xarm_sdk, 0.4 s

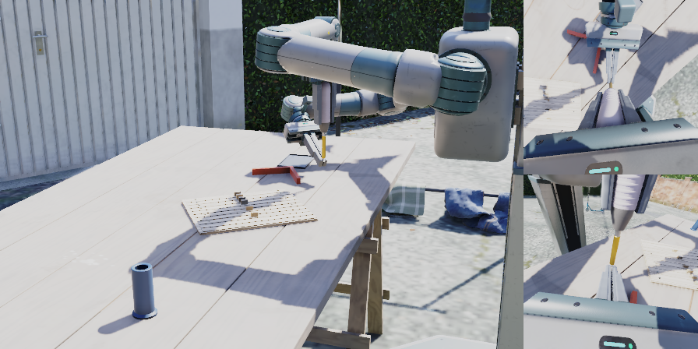R 481 -171 68, -58 68 -46, 76 65 0, 2. L 472 -160 200, 0 0 -100, -62 -79 0, 35. Base. Camera -41 1696 618, 34 -89 -29, -94 -35 -2
right.set_servo_cartesian([481.2, -170.8, 68.4, -179.6, -62.7, 129.9])
right.set_gripper_position(12)
left.set_servo_cartesian([471.8, -159.6, 200.4, 179.8, -0.2, -38.3])
left.set_gripper_position(234)
base.move(0.0, 0.0, 0.0)

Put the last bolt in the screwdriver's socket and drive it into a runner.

right.set_servo_cartesian([482.3, -172.6, 70.3, -180.4, -60.1, 130.6])
right.set_gripper_position(0)
left.set_servo_cartesian([471.5, -159.3, 199.4, 180.0, 0.1, -38.3])
left.set_gripper_position(0)
